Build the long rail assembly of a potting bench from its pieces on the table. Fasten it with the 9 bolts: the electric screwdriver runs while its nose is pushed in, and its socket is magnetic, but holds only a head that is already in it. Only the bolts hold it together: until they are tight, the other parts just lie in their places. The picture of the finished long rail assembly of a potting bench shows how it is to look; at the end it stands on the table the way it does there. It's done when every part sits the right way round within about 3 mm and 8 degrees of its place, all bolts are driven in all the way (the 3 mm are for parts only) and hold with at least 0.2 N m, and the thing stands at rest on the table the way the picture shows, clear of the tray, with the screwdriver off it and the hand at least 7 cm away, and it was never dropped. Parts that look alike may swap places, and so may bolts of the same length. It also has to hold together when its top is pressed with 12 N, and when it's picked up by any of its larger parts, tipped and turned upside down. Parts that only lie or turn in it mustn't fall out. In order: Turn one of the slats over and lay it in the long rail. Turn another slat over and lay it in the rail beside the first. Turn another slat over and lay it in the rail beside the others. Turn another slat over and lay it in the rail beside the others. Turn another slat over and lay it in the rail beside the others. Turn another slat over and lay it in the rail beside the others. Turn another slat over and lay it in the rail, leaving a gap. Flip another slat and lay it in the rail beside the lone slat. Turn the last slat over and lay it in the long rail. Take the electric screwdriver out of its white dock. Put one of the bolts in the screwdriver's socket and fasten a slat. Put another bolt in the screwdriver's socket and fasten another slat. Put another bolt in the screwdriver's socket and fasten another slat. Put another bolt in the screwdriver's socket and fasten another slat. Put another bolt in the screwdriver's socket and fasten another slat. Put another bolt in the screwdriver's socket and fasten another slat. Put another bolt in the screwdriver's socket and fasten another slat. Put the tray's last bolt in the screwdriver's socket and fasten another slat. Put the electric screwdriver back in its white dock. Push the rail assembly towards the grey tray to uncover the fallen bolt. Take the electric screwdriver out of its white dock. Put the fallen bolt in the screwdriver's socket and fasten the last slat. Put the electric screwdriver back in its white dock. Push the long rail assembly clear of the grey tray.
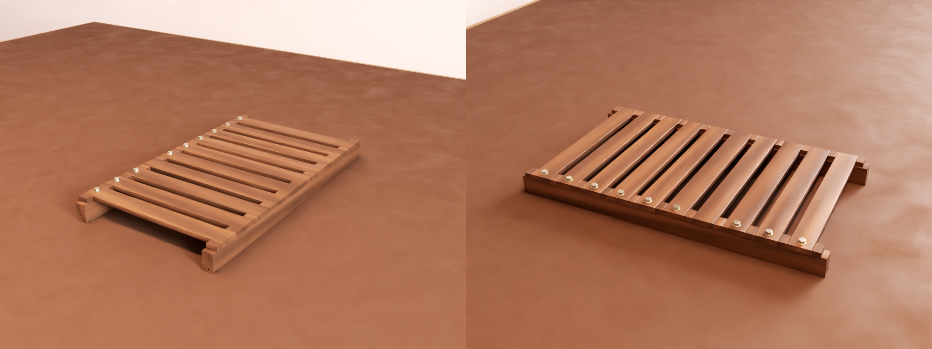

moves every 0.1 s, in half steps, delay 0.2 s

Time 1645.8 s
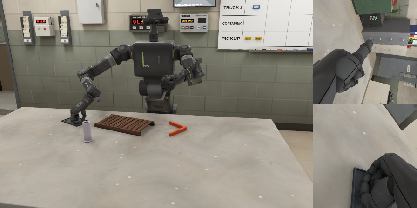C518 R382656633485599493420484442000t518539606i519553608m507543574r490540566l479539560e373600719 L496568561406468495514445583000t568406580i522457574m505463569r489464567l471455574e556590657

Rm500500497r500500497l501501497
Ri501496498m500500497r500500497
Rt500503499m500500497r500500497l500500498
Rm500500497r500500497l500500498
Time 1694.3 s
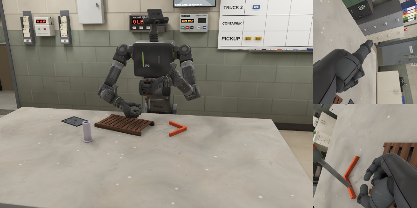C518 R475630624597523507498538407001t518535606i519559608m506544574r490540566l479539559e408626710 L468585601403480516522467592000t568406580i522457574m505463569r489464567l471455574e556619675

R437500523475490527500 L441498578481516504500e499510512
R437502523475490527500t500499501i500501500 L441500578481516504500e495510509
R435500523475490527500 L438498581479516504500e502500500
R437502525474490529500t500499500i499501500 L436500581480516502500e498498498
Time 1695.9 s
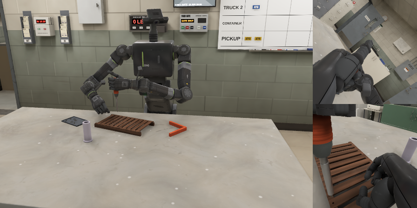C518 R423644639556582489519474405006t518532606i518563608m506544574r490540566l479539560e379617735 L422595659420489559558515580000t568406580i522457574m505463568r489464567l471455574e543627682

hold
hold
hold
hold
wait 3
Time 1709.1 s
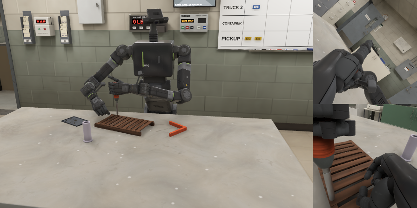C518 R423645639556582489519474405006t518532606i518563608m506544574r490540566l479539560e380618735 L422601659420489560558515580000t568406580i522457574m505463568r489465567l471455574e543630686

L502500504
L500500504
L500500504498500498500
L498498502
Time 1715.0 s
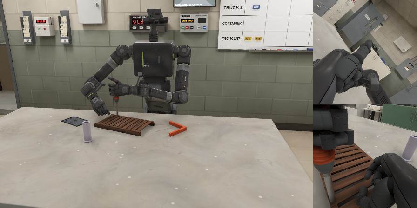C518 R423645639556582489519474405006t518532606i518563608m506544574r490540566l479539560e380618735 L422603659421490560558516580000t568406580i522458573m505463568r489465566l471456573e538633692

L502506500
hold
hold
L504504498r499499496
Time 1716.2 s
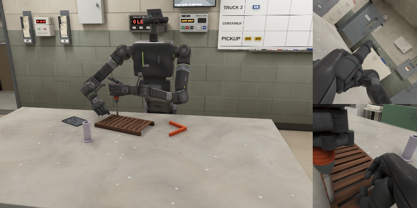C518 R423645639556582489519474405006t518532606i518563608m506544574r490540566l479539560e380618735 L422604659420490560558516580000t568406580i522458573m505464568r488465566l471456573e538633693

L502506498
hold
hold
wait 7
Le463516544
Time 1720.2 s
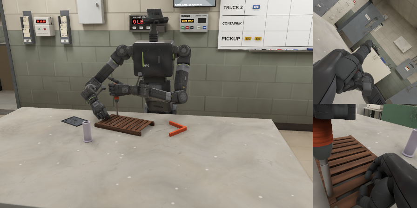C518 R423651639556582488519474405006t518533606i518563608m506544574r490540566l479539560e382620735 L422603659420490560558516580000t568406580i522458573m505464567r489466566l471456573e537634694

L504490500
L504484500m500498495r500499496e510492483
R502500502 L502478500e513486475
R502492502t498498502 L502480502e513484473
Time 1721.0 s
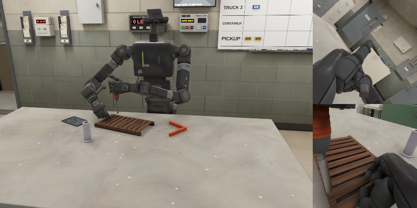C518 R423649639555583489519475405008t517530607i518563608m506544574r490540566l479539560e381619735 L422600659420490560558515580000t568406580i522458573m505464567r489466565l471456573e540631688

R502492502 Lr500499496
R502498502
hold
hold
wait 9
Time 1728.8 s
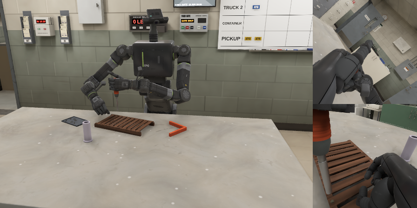C518 R422644639555583488518475405007t518531606i518563608m506544574r490540566l479539560e379617735 L423594658421490560558515580000t568406580i522458573m505464567r489466565l471456573e541629685

R471498491511534507500 L548478455512492499500e548476469
R471498493511536507500 L552476450512492499500e550474470
R471498493509538507500 L555474446514490500500
R469500492509536507500 L553476446514490500500
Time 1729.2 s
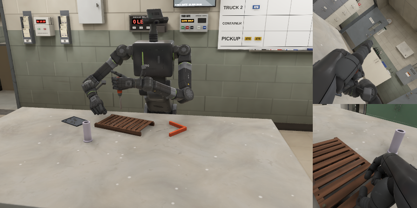C518 R418643638550585484501481402007t518531606i518563608m506544574r490540566l479539560e378616737 L429591651418486555554509583000t568406580i522458573m505464567r489466565l471456573e547626682

R469498492511536507500 L552476448514490500500
R469498492511536507500 L552474448514490500500
R471498493511536507500 L554474450514490500500
R471498493511536507500i500499500 L554476450514490500500
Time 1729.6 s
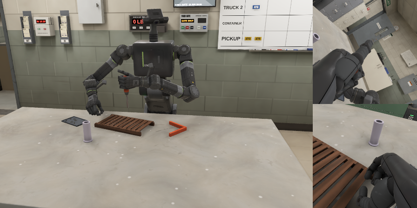C518 R412643636540589479475488404007t518531606i518563608m506544574r490540566l479539560e378616737 L440586640414480547548500588000t568406580i522458573m505464567r489466565l471456573e555623678

R471500491511538507500t500501500 L554476450514490500500e534480486
R469500490511536507500 L552474450514492500500
R469500490511536507500 L552474448514490500500
R469498490511536509500 L552476448514490500500
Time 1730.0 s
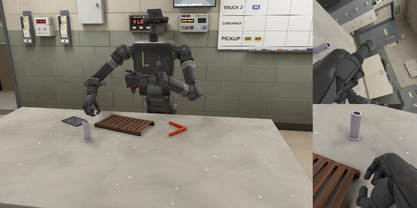C518 R407643634530592477451494413006t518531606i518562608m506544574r490540566l479539560e380618734 L450581629411475539542490590000t568406580i522458573m505464567r489466565l471456573e562620676

R473496491511536509500 L552476450514490500500
R473498491511536507500 L552474450514490500500
R473500491511536507500 L552474450514490500500
R471500491511536507500 L554474450514490500500
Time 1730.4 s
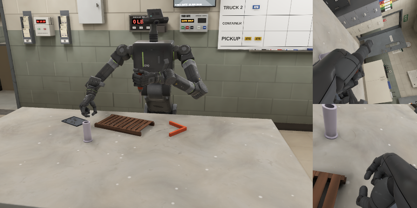C518 R401643631519596478431497428006t518532607i518562608m506544574r490540566l479539560e384619727 L461576617409472530536481591000t568406580i522458573m505464567r489466565l471456573e567615673

R471498491511536507500 L552476450514490498500
R471498491511536507500 L554476448514490498500
R469496490511536509500 L554476448514490500500
R467498490511536507500 L554476448516490500500e518466486
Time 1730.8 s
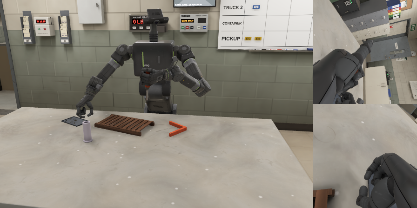C518 R396644628509598482414499449006t518532607i518562608m506544574r490540566l479539560e388619719 L471571606407469520529471591000t568406580i522458573m505464567r489466565l471456573e572610671

R469498488509536507500t500501499i500498499 L552472448516490500500
R469498488509536507500t500504498i500496498m500500498r500500498l500500499 L548472449514490500500
R469498488511536507500t501506497i501494497m500500497r500500497l501500497 L546472449514490498500
R467498488511536507500t500499501i500501501m500500501r501500500l501500500 L546472449516490498500
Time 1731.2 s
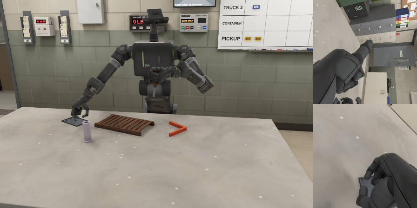C518 R390643625500599489404497473005t518532606i518561608m506544574r490540566l479539560e393616710 L483566594406467510523461589000t568406580i522458573m505464567r489466565l471456573e575604668

R469500490511536507500t500498502m500500502r500500501l500500501 L546474451514490500500
R467500490511536507500i499503502 L546478455512492499500
R473498491509530507500 L538480464510492499500
R481496494505522505500 L527482475508494499500
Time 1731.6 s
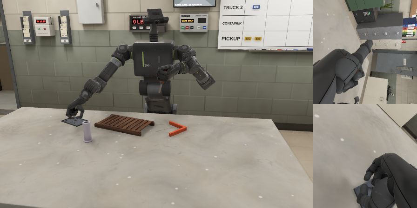C518 R384644621493600498400493499002t518534606i518560607m506544574r490540565l479539559e399611699 L492561582406467500517451586000t568406580i522458573m505464567r489466565l471456573e576597665

R488498499504514504500 L514488487506496499500
L504492496
hold
hold
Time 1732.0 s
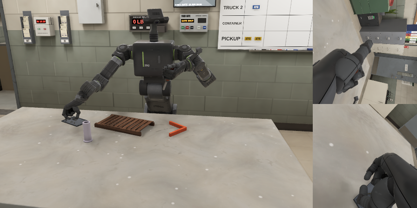C518 R379644618490599504402489516004t518534607i518561608m506544574r490540566l478539559e403605692 L498558576406467494514446583000t568406580i522458573m505464567r489466565l471456573e576592663

hold
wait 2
B500503497
B502513487
B505527473
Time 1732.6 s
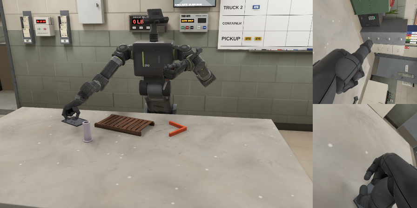C518 R379644618489599505402489516004t518533607i518561608m506544574r490540566l478539559e403605692 L498558575406467494513446583000t568406580i522458573m505464567r489466565l471456573e576592663

R506494501500500500500 B508540460
B510550451
L508500499 B512554447
B512555445
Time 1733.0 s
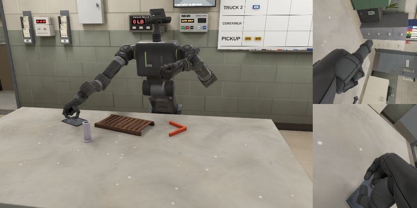C518 R379644624490599505403489523004t518533607i518561608m506544574r490540566l478539559e409605695 L494557572405467501519446582000t568406580i522458573m505464567r489466565l471456573e579592653

R498500502 B510549450
B508539460
B505527473
B502513488
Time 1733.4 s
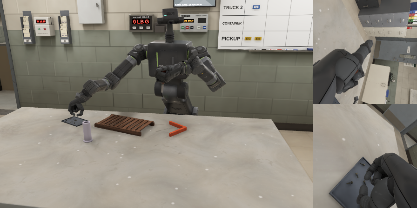C518 R383644634491599507408489538004t518533607i518561608m506544574r490540566l478539559e422605700 L489558564407467515532446578000t568406580i522458573m505464567r489466565l471456573e584592632

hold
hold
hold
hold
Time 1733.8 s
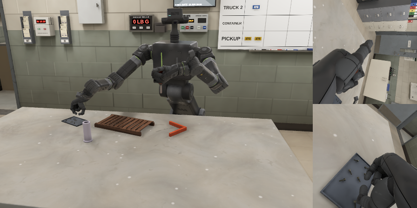C518 R384644637491599507410489542004t518533607i518561608m506544574r490540566l478539559e427605701 L486558563408467520536446576000t568406580i522458573m505464567r489466565l471456573e585592625

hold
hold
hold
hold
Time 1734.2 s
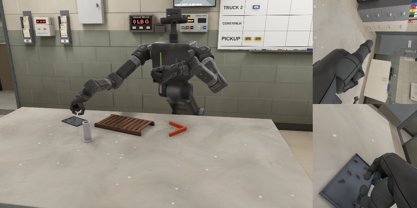C518 R383644637491599507410489542004t518533607i518561608m506544574r490540566l478539559e427605701 L486558563408467520536446576000t568406580i522458573m505464567r489466565l471456573e585592626

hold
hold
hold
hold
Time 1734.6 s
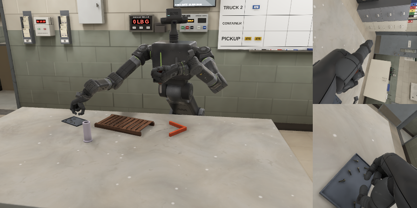C518 R383644637491599507410489542004t518533607i518561608m506544574r490540566l478539559e427605701 L486558563408467520536446576000t568406580i522458573m505464567r489466565l471456573e585592626

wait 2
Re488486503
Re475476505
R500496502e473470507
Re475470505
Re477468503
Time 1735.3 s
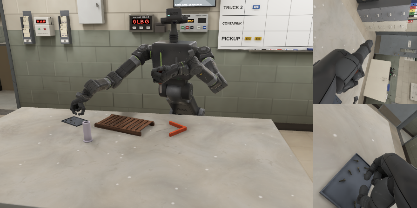C518 R383644637491599507410489542004t518533607i518561608m506544574r490540566l478539559e424603702 L486558563408467520536446576000t568406580i522458573m505464567r489466565l471456573e585592626

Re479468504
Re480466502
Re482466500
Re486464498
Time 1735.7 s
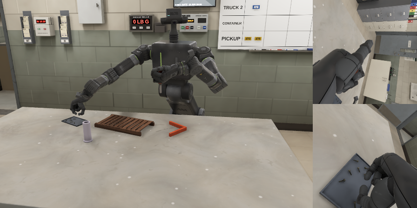C518 R383644637491599507410489542004t518533607i518561608m506544574r490540566l478539559e419596703 L486558563408467520536446576000t568406580i522458573m505464567r489466565l471456573e585592626

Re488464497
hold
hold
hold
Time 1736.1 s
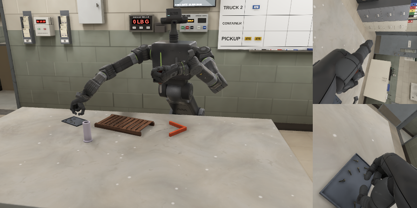C518 R383644637491599507410489542004t518533607i518561608m506544574r490540566l478539559e415589704 L486558563408467520536446576000t568406580i522458573m505464567r489466565l471456573e585592626

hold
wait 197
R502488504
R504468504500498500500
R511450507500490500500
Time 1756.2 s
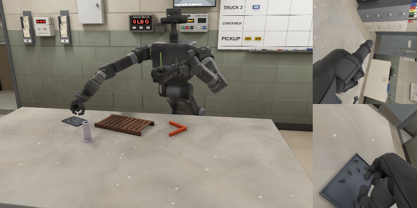C518 R383644637491599507410489542004t518533607i518561608m506544574r490540566l478539559e415589704 L486558563408467520536446576000t568406580i522458573m505464567r489466565l471456573e585592626

R525444511500478500500
R536450520500468500500e464482548
R540460523500462498500
R542466523502460498500
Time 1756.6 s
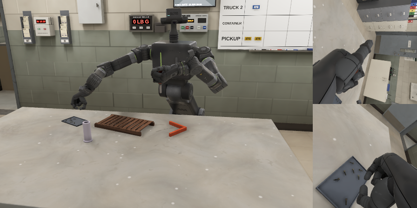C518 R387635639490599506406489532004t518533607i518561608m506544574r490540566l478539559e411586708 L486558563408467520536446576000t568406580i522458573m505464567r489466565l471456573e585592626

R540468521502460498500
R542466521500460498500
R542466521500462498500
R542466521502462498500
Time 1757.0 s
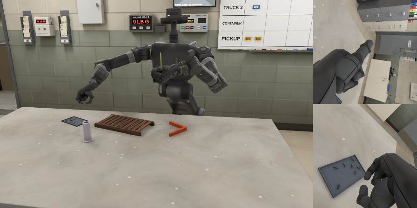C518 R395628645489599504401489504004t518533607i518561608m506544574r490540566l478539559e405583719 L486558563408467520536446576000t568406580i522458573m505464567r489466565l471456573e585592626

R540466521502460498500
R540466521500460498500
R542466523500460498500
R542466521500462498500e488478537
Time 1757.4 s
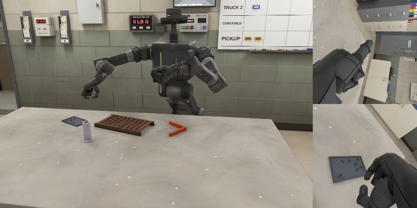C518 R402621651489599502403490476004t518533607i518561608m506544574r490540566l478539559e401581728 L486558563408467520536446576000t568406580i522458573m505464567r489466565l471456573e585592626

R540464521500462498500
R540466521502462498500
R540466523502460498500
R540464521500460498500
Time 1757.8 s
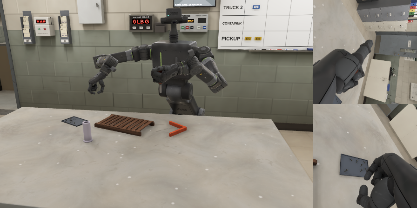C518 R409614656490599499414491450004t518533607i518561608m506544574r490540566l478539559e398577736 L486558563408467520536446576000t568406580i522458573m505464567r489466565l471456573e585592626

R542464521500460498500
R542466521500462500500
R544466521500460500500
R542466521500462498500
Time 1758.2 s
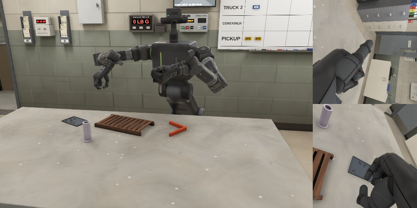C518 R416607661491600497432492427004t518533607i518561608m506544574r490540566l478539559e397574743 L486558563408467520536446576000t568406580i522458573m505464567r489466565l471456573e585592626

R542466521502462498500
R542466519502462498500
R542466519500460498500
R540466521500460498500
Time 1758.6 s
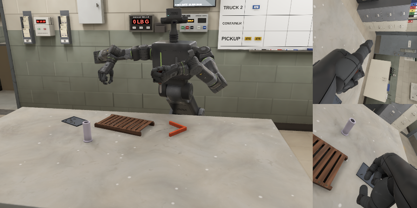C518 R423601666492600496455493411004t518533607i518561608m506544574r490540566l478539559e396571748 L486558563408467520536446576000t568406580i522458573m505464567r489466565l471456573e585592626

R540466523500460498500
R540466521500462498500
R540466519502462498500
R540466519502460498500e500484504
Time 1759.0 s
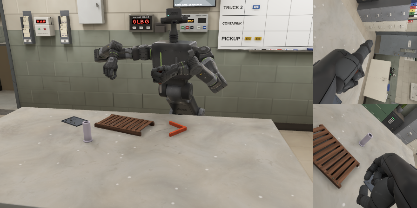C518 R430594670495600494482493402004t518533607i518561608m506544574r490540566l478539559e396569752 L486558563408467520536446576000t568406580i522458573m505464567r489466565l471456573e585592626

R540466521500460498500
R540468521500462498500
R540468521500462498500
R536470518500466500500
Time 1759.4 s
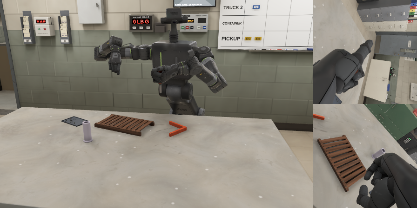C518 R436587673497600493510494401004t518533607i518561608m506544574r490540566l478539559e396566754 L486558563408467520536446576000t568406580i522458573m505464567r489466565l471456573e585592626

R528476515502474500500
R519484510502482498500
R509492505
hold
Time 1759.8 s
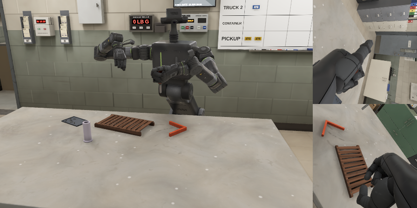C518 R442582676499600494532494405004t518533607i518561608m506544574r490540566l478539559e396565752 L486558563408467520536446576000t568406580i522458573m505464567r489466565l471456573e585592626

R502498502500500500500
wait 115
R496502500500504500500
R490508497500510500500
R481518494500520502500 L502496502
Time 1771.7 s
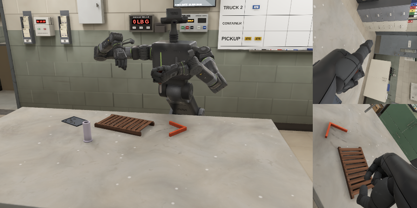C518 R442581676500600494534494406004t518533607i518561608m506544574r490540566l478539559e396565752 L486558563408467520536446576000t568406580i522458573m505464567r489466565l471456573e585592626

R469526490498530502500
R461532485498536502500
R457532485498538500500
R457534485500538502500
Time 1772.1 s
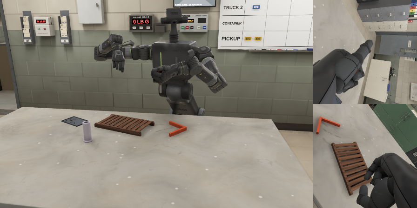C518 R439585675498600494521494402004t518533607i518561608m506544574r490540566l478539559e396565754 L486558563408467520536446576000t568406580i522458573m505464567r489466565l471456573e585592626

R456532483500540502500
R458532483500538502500
R458532483498538502500
R458534483498538502500
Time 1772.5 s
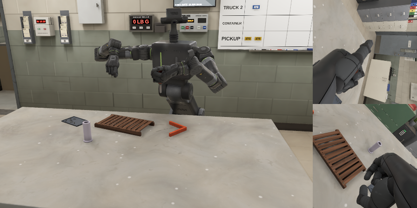C518 R431593672496600495493494400004t518533607i518561608m506544574r490540566l478539559e396567755 L486558563408467520536446576000t568406580i522458573m505464567r489466565l471456573e585592626

R460534483500538502500
R460534483500538502500
R460532483498538502500
R460532483498538502500e501508478
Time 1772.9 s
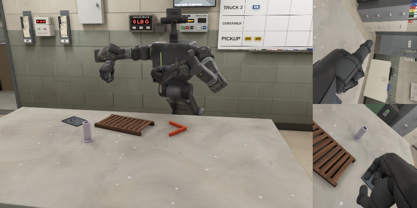C518 R423600668494600495466494406004t518533607i518561608m506544574r490540566l478539559e396570753 L486558563408467520536446576000t568406580i522458573m505464567r489466565l471456573e585592626

R460532481500538502500
R460532481500540502500
R462532483500540502500 L502496504
R461532485500538502500
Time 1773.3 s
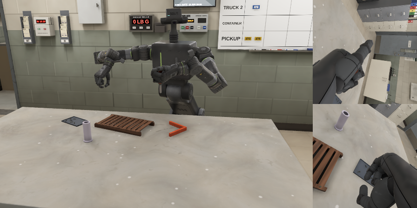C518 R416608664492600497442493419004t518533607i518561608m506544574r490540566l478539559e396572749 L486558563408467520536446576000t568406580i522458573m505464567r489466565l471456573e585592625

R460532483500538502500
R460532483500538502500
R460532483498538502500 L502496500
R458532483498538504500
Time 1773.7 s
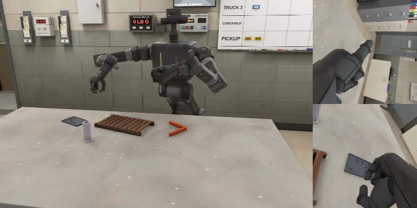C518 R409615659491600499422493438004t518533607i518561608m506544574r490540566l478539559e397576742 L486558564408467520536446576000t568406580i522458573m505464567r489466565l471456573e585592626

R458534483500538504500 L502496502
R458534483500538502500
R458532483500538502500e513512459
R458532481498538502500
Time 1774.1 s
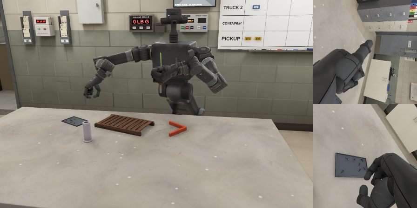C518 R401623654490599501408491463004t518533607i518561608m506544574r490540566l478539559e399580735 L486558563408467520536446576000t568406580i522458573m505464567r489466565l471456573e585592626

R458532481498538502500
R460534481500538502500t500499500 L502498502500502498500
R460534481500538502500 L502496502
R460534483500538502500
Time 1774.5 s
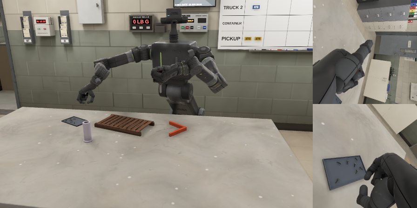C518 R393630649490599504401491489004t518533607i518561608m506544574r490540566l478539559e402583727 L486558563408467520536446576000t568406580i522458573m505464567r489466565l471456573e585592626

R457532485498538502500
R457530485498538502500
R458530483500538502500
R464526484500534502500
